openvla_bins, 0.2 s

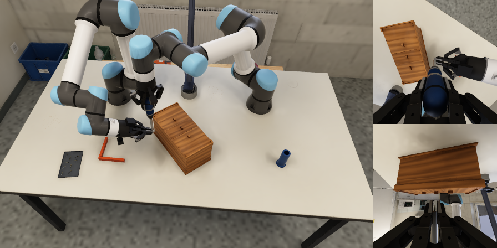R -177 32 1236, 80 10 59, -35 -73 59, 7. L -153 -82 1111, -1 63 78, -92 30 -26, 34. Camera 1197, 0 -63 -78

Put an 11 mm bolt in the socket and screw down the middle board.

128 128 128 128 128 128 60 128 128 128 128 128 128 72
